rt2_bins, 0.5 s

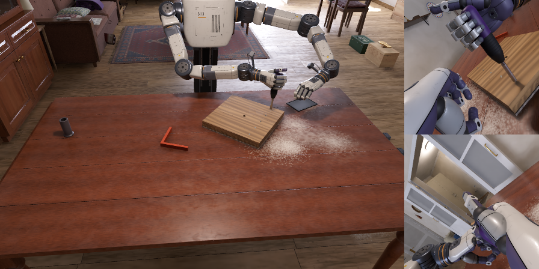R 519 351 235, 0 100 3, 100 0 3, 0, tips 67 94 79, 22 45 80, 5 42 79, -11 36 76, -29 48 79. L 562 407 116, 18 -37 -91, -44 80 -41, 6, tips 17 -32 107, 18 -62 107, 7 -44 75, -10 -40 66, -21 -39 60. Base. Camera 1732 -163 856, -78 6 -62, 8 100 0

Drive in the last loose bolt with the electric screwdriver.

0 127 128 127 128 128 128 255 128 128 128 128 128 128 128 128 128 128 128 128 128 128 128 128 128 128 128 128 128 240 128 128 128 128 128 128 128 128 128 128 128 128 128 128 128 128 128 128
